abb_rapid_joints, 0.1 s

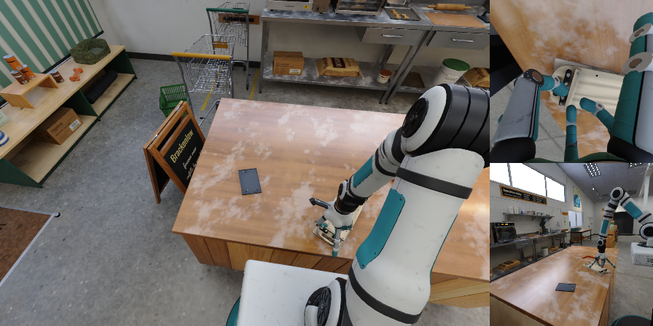R joints 14 33 133 -6 14 64, 405 -93 66, -1 -2 -100, 31 -95 2, 28, tips 0 -22 133, 113 -37 129, 13 18 133, -13 18 132, -113 -36 129. Torso joints 720. Base. Camera 17 197 900, 61 9 -78, 15 -99 0
MoveAbsJ [14.1,32.9,133.4,-5.9,14.2,63.6], vmax, fine, tool0;
g_MoveTo 27.6;
Set_thumb [0.0,-21.7,132.8];
Set_index [112.6,-36.6,129.3];
Set_middle [12.9,17.6,132.6];
Set_ring [-12.8,17.7,132.5];
Set_little [-112.7,-36.4,129.3];
Set_torso [720.0];
Set_base [0.0,0.0,0.0];

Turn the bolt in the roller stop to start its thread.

MoveAbsJ [16.4,31.2,134.6,-1.4,14.2,68.4], vmax, fine, tool0;
g_MoveTo 28.2;
Set_thumb [0.0,-21.8,132.7];
Set_index [112.1,-36.4,130.1];
Set_middle [13.1,18.0,132.6];
Set_ring [-13.0,18.0,132.5];
Set_little [-112.0,-36.2,130.2];
Set_base [-0.1,-0.2,0.0];
